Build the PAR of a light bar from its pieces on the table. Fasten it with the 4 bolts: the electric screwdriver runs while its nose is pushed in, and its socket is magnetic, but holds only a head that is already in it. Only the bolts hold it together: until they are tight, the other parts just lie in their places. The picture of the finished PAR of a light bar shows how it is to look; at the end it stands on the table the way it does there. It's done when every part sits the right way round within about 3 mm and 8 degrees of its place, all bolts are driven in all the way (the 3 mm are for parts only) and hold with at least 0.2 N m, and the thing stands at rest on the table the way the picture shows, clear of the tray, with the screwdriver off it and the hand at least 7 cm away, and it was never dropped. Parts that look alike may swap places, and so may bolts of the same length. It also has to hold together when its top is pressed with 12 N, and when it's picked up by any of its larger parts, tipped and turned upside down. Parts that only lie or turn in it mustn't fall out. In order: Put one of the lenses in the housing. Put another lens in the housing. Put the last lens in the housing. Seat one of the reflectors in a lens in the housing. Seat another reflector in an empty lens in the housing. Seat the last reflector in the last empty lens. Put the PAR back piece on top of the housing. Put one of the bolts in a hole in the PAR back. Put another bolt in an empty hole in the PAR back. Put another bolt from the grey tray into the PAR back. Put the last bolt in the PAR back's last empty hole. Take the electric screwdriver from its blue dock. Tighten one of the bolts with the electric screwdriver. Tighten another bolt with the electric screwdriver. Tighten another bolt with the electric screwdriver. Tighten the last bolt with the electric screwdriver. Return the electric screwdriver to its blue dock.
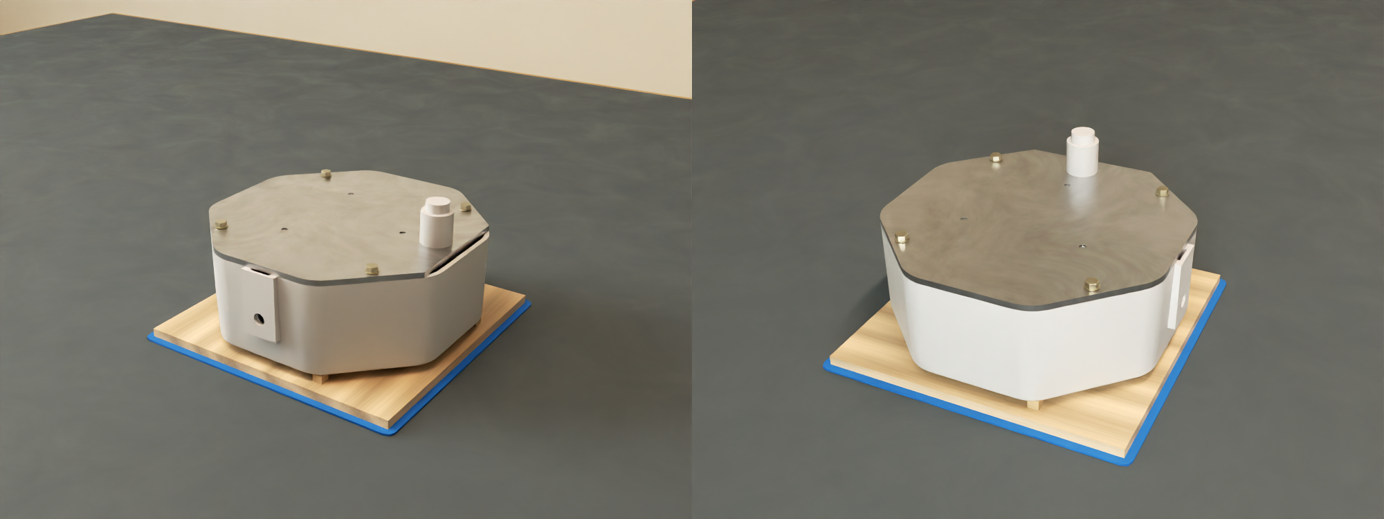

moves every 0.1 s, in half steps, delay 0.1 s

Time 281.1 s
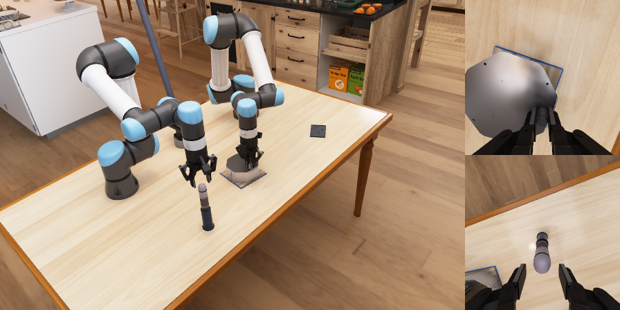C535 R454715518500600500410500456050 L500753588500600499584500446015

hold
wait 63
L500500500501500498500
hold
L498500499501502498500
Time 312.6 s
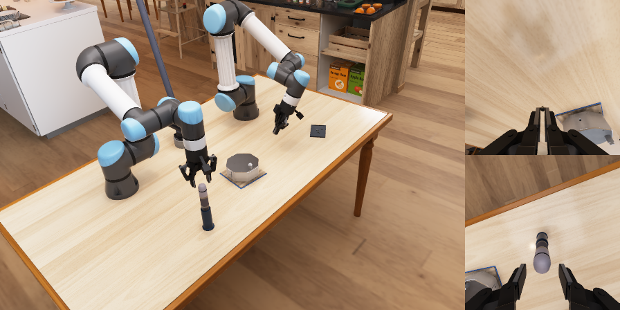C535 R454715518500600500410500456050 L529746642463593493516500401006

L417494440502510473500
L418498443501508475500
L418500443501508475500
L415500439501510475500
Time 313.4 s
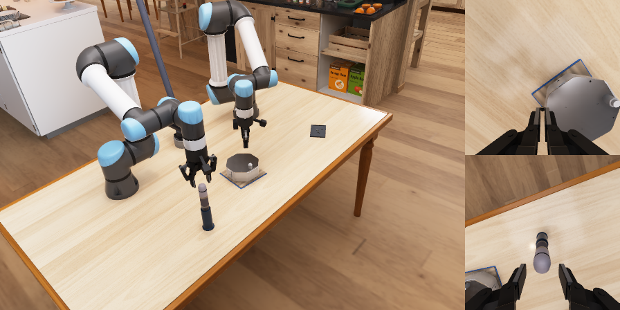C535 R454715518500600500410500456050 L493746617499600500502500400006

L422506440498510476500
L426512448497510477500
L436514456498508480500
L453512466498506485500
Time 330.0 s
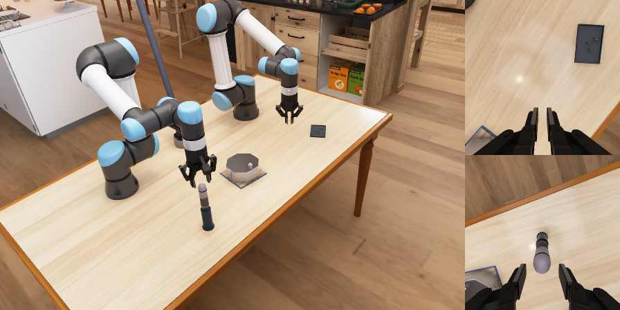C535 R454715518500600500410500456050 L553736650501600506599500490013

L565518540498466499500
L563520539498466499500
L561524538497464498500
L562530536497464498500
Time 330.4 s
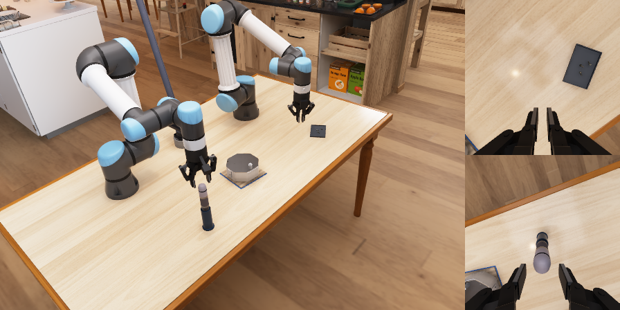C535 R454715518500600500410500456050 L568741658499600504598500517013

L561534535497466498500
L559536534498466499500
L557542533499466497500
L554548531498466496500
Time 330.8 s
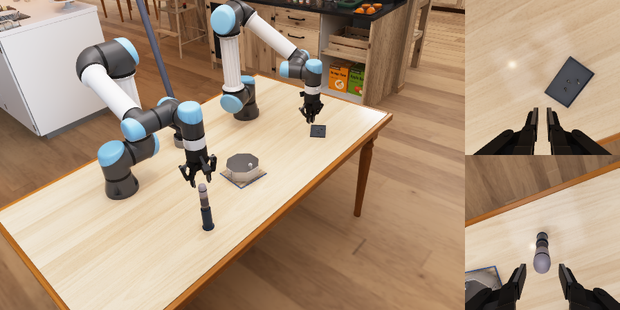C535 R454715518500600500410500456050 L579748665499600502592501540013

L547554526498466496500
L542556523498466496500
L531550519498472496500
L520540513498480496500
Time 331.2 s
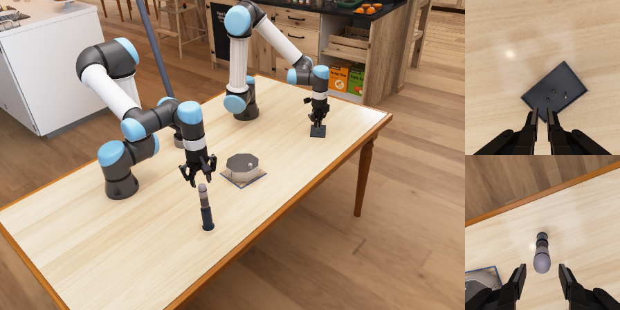C535 R454715518500600500410500456050 L590759671500600499578500562013

L509520505499490497500
hold
hold
L500500500
hold
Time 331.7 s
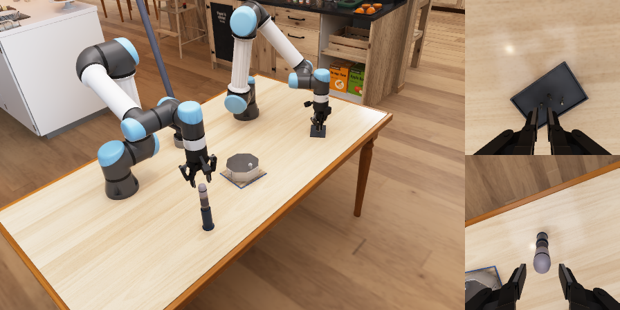C535 R454715518500600500410500456050 L591763673501600499574500567013

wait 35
L499508497500506500500
L500516496500512500500
L499518497
L500518500
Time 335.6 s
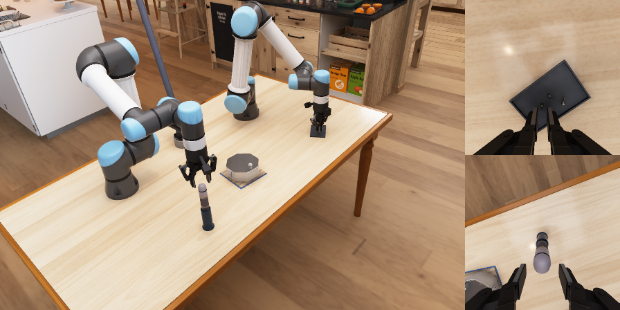C535 R454715518500600500410500456050 L591765672501600499577500564013

L499514502
L496510502
hold
L499502502
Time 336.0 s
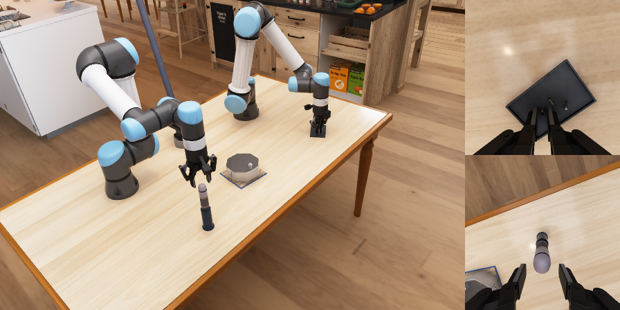C535 R454715518500600500410500456050 L591768672501600499578500563013

hold
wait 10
L499502502502500501493
L499502502502500501493
L500502500500500500489
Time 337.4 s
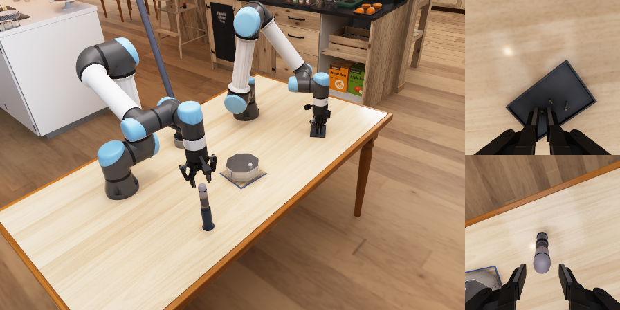C535 R454715518500600500410500456050 L591768672501600499578500563006

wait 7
L500500500
L500490500
L500482500
L498486499
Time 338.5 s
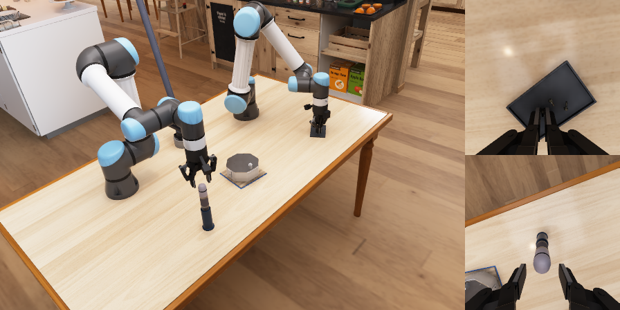C535 R454715518500600500410500456050 L591767672501600499578500563006

L494496499
L494498499
L497498498500512500500
L498500499500546500500
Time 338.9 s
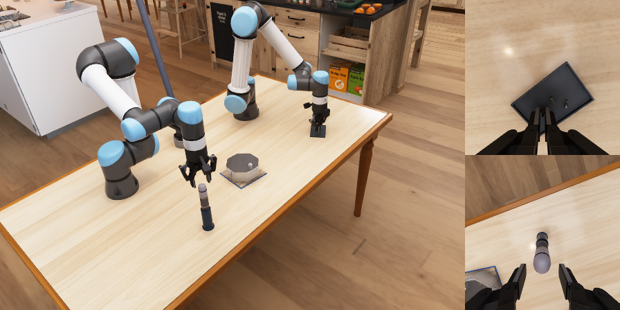C535 R454715518500600500410500456050 L590765672501600499578500563006

L498500499500576500500
L500500500500588500500
L500500500500590500500
L500500500500588500500
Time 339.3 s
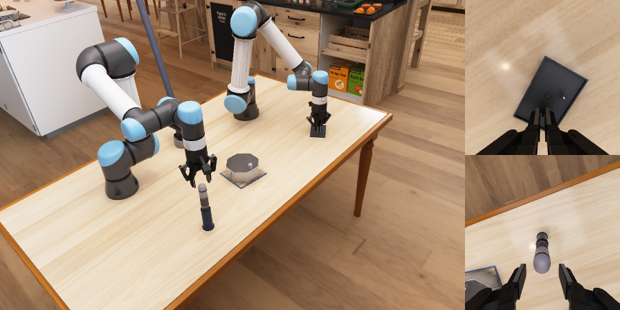C535 R454715518500600500410500456050 L590765672501600499598499519006

L500500500500588500500
L500502500500574500500
L500512500500538500500
L500516500
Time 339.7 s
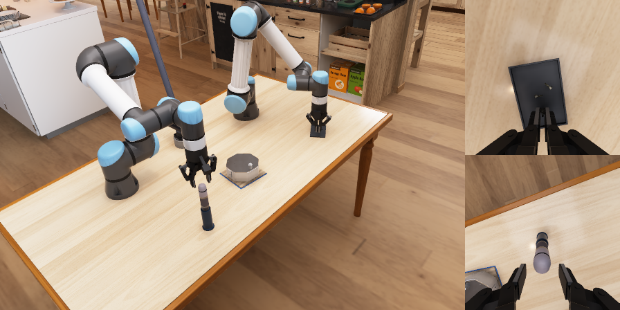C535 R454715518500600500410500456050 L590765672501600499590499457006

L500512500502502501500
L500504500500500500515
L500502500500500500508
hold
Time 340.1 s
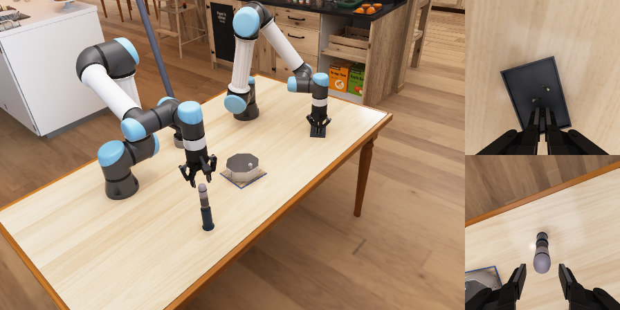C535 R454715518500600500410500456050 L590768672501600499588499452022

hold
hold
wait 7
L500500500
L500490500497500501500
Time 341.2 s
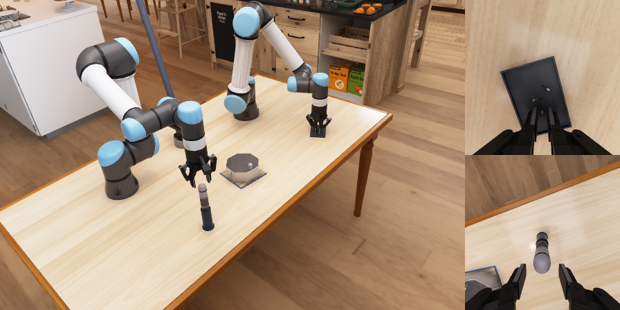C535 R454715518500600500410500456050 L590768672500600499588499452014

L500478500493500503500
L500476500486500508500
L498484499476500513500
L498486499471500517500
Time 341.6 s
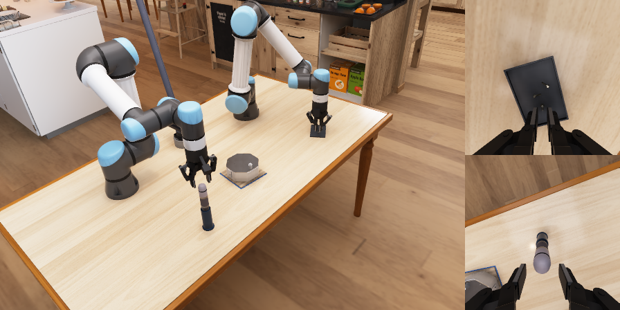C535 R454715518500600500410500456050 L589764672496600491588499452014

L500488500471498517500
L502488501471498517500
L502488504471500517500
L504488505469500516500
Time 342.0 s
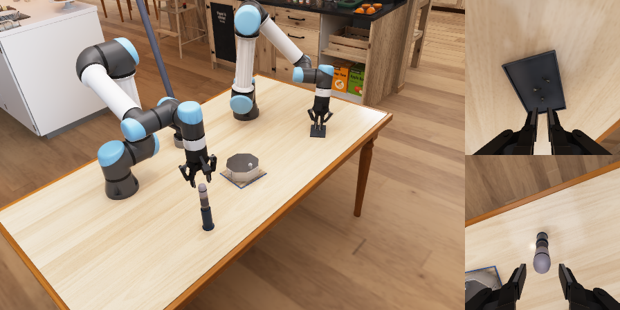C535 R454715518500600500410500456050 L590761672483593467588499453014

L504492505469500516500
L503496507471500517500
L504500509471500517500
L505504508468500518500
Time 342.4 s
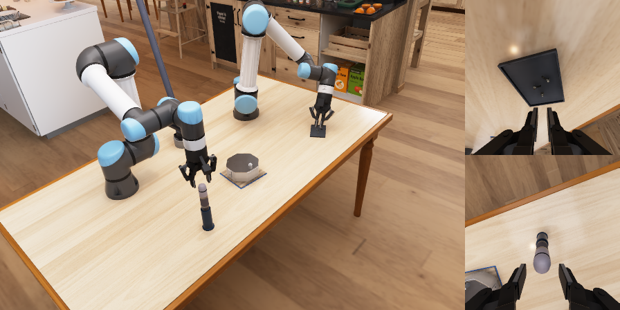C535 R454715518500600500410500456050 L591760674473581447588499453014

L504508505468500518500
L502510504471500517500
L501508503471500517500
L502508501469498516500
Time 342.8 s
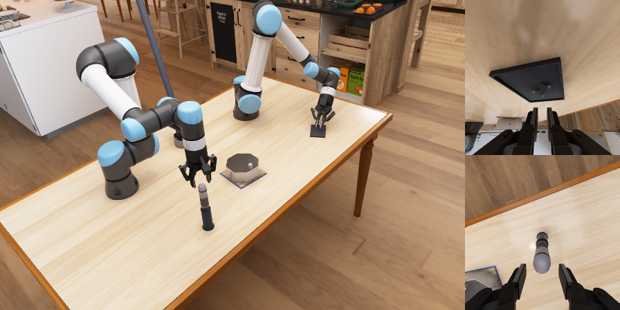C535 R454715518500600500410500456050 L591761675465565433588499453014

L502510501470498514500
L500508500477500511500
L500506500482500510500
hold
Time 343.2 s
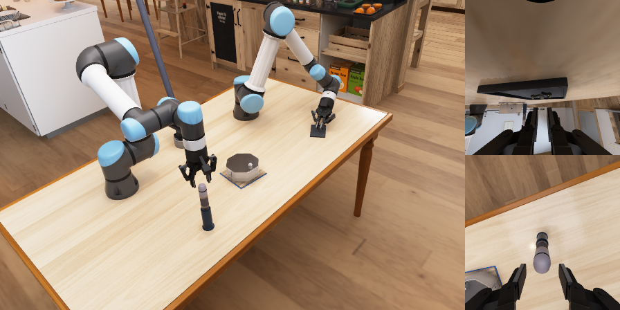C535 R454715518500600500410500456050 L591763675460547421589498454014

hold
hold
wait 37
L498506499499496502500
L497512498499492502500
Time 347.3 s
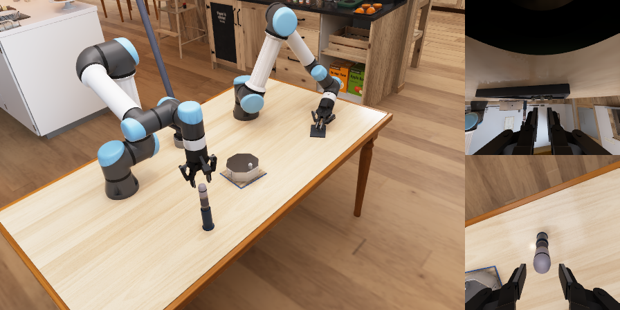C535 R454715518500600500410500456050 L591763675459544420589499454014

L497516498
L498516499
L501514498
L501508498
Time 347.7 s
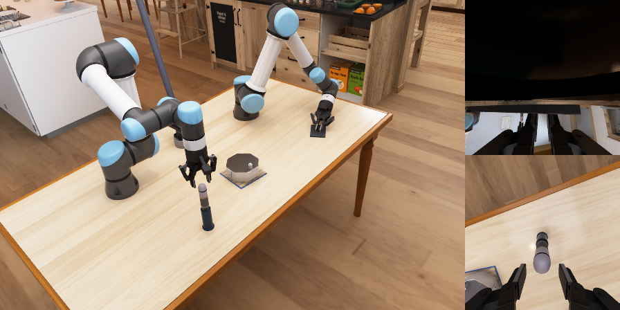C535 R454715518500600500410500456050 L591766675462544419590499457014

L499504497
hold
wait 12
L498502499500500500493
L498502499500500500493
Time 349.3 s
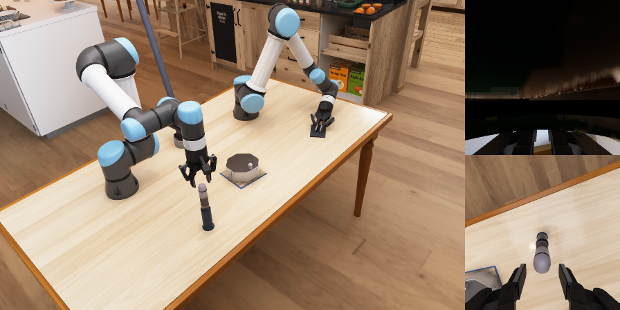C535 R454715518500600500410500456050 L591767674462543419590499457014

L501504498498500499493
hold
hold
hold
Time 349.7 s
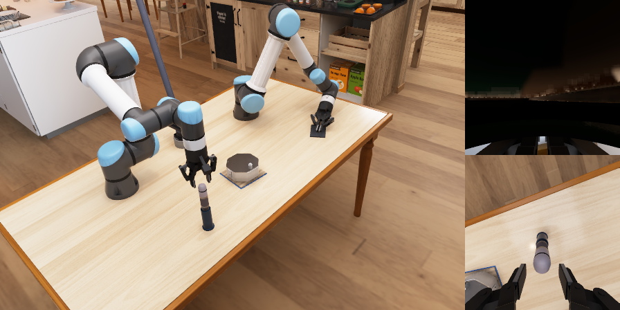C535 R454715518500600500410500456050 L591767674461543418590499457006

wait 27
L499502497
L499490497503498499500
L498472496504498498500
L488448488508498495500
L477432476516496493500
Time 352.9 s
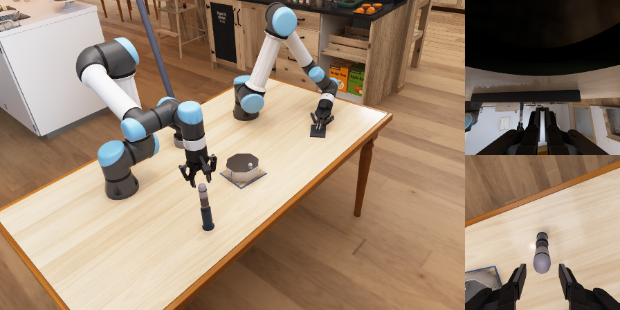C535 R454715518500600500410500456050 L590763674463545419591499458006

L462428463522494490500
L448432452523494489500
L441440443523492489500
L438448436523492489500
